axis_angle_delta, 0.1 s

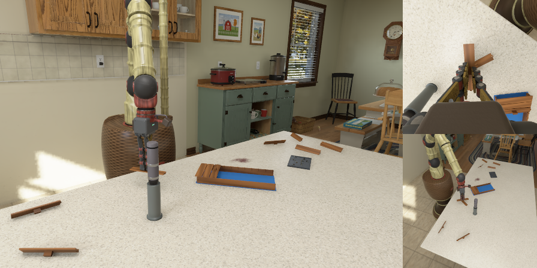R 468 -224 93, 0 -1 -100, -53 85 -1, 7. Base. Camera 1303 -709 474, -72 64 -27, 66 75 2

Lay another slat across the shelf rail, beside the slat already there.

position: 1.5 4.5 0.0; rotation: 0.05 -0.02 1.00 15.5; gripper: 0.4
base: 0.0 0.0 0.0
